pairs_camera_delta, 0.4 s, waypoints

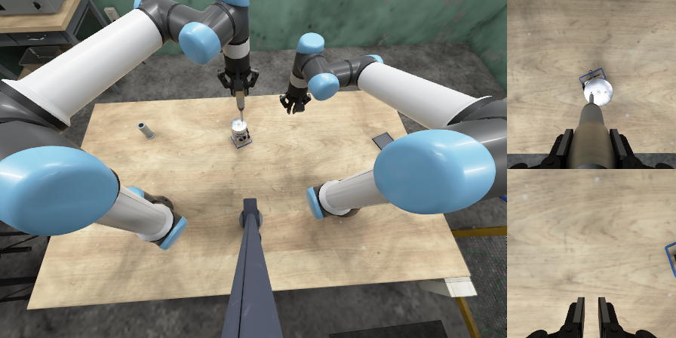R 169 -263 810, -1 39 92, -100 6 -3, 14. L -50 -284 665, 0 37 93, -100 6 -3, 37. Camera 839, 0 -38 -92

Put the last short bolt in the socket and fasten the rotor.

R: position x=+0 y=+0 z=+0 | L: position x=+0 y=+3 z=+5 grip=-9
